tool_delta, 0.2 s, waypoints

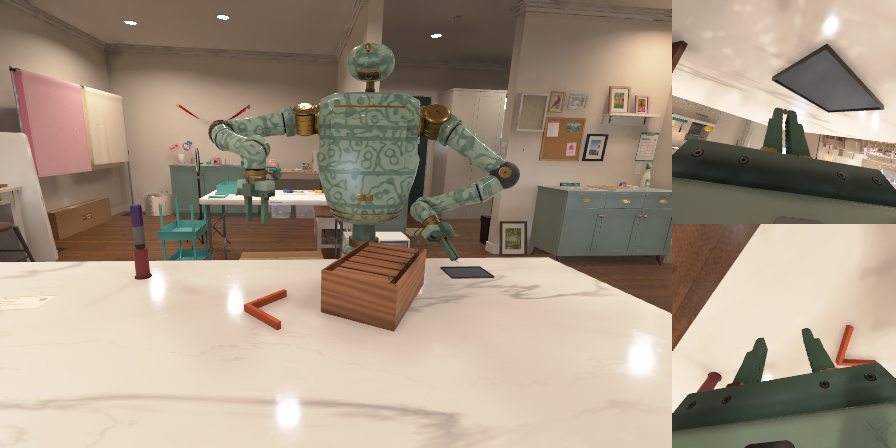R -242 230 1036, 0 100 0, 90 0 -44, 48. L 403 351 1079, 38 64 -67, 84 8 54, 6. Base. Camera 417, 1 23 97, 100 -2 0

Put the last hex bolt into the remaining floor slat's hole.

R500500500 L466471481500503479494
